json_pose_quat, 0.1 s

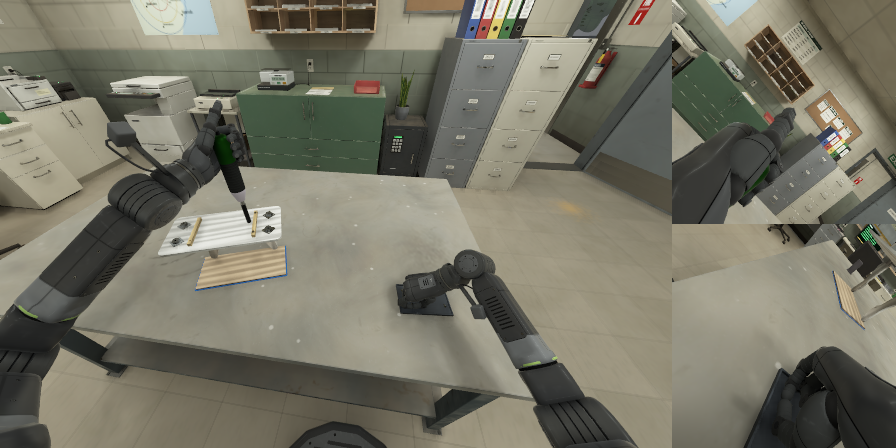R 469 -161 758, 7 2 -100, -10 99 1, 0, tips 18 41 105, 19 54 106, 7 45 62, -10 42 56, -22 42 51. L 549 249 1212, 54 -84 8, -83 -55 -13, 0, tips 65 -95 80, 22 -42 77, 5 -39 77, -11 -36 75, -29 -44 76. Base. Head 7 38. Camera 104 13 1376, 75 10 -65, 13 -99 -1
{"right": {"position": [0.469, -0.161, 0.758], "rotation": [0.037, -0.052, 0.998, 0.007], "gripper": 0.000, "thumb": [0.018, 0.041, 0.105], "index": [0.019, 0.054, 0.106], "middle": [0.007, 0.045, 0.062], "ring": [-0.010, 0.042, 0.056], "little": [-0.022, 0.042, 0.051]}, "left": {"position": [0.549, 0.249, 1.212], "rotation": [0.309, 0.572, -0.362, 0.669], "gripper": 0.000, "thumb": [0.065, -0.095, 0.080], "index": [0.022, -0.042, 0.077], "middle": [0.005, -0.039, 0.077], "ring": [-0.011, -0.036, 0.075], "little": [-0.029, -0.044, 0.076]}, "base": [0.000, 0.000, 0.000], "head": [0.129, 0.659]}

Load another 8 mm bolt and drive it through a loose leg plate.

{"right": {"position": [0.469, -0.162, 0.757], "rotation": [0.037, -0.052, 0.998, 0.005], "thumb": [0.018, 0.044, 0.104], "index": [0.019, 0.053, 0.106], "ring": [-0.011, 0.043, 0.056], "little": [-0.021, 0.041, 0.052]}, "left": {"position": [0.549, 0.249, 1.213], "rotation": [0.307, 0.574, -0.363, 0.666], "gripper": 0.001, "thumb": [0.064, -0.096, 0.080], "index": [0.022, -0.042, 0.073], "middle": [0.005, -0.041, 0.071], "ring": [-0.011, -0.036, 0.071], "little": [-0.029, -0.043, 0.074]}}
